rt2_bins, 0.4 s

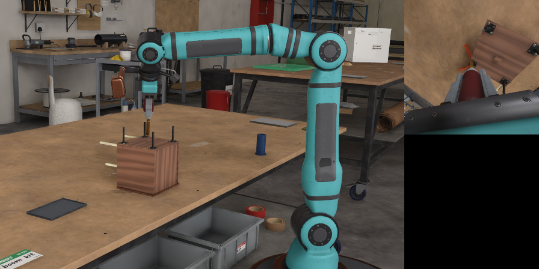R 572 265 257, 24 -29 -92, -58 72 -38, 34. Base. Camera -509 1653 555, 52 -83 -21, -84 -54 3

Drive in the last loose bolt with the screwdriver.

0 129 126 129 144 117 76 255 128 128 128
